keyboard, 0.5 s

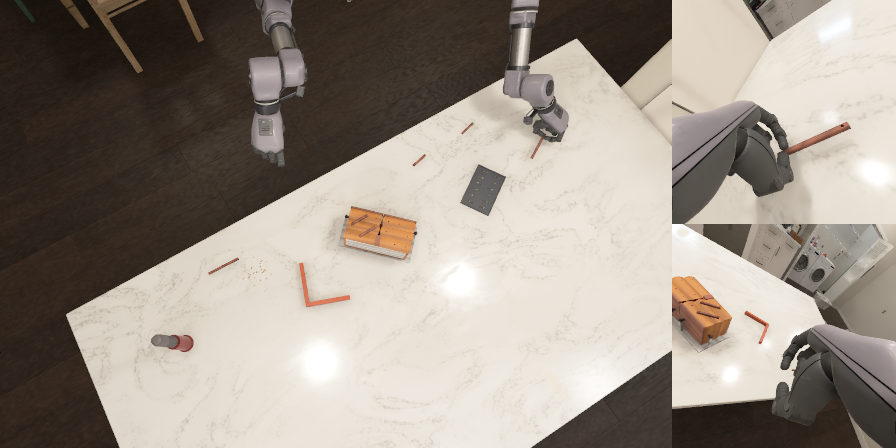R -154 1091 525, 0 100 1, 0 1 -100, 8, tips 15 30 108, 22 63 109, 5 44 74, -11 40 66, -27 38 60. L 664 1326 694, 0 100 0, -93 0 37, 0, tips 16 -38 107, 22 -56 109, 5 -45 63, -12 -43 56, -28 -40 51. Base. Camera 1358, 0 96 29, 100 0 0

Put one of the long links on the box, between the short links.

R> x1 L> a24 r19 s40 e24
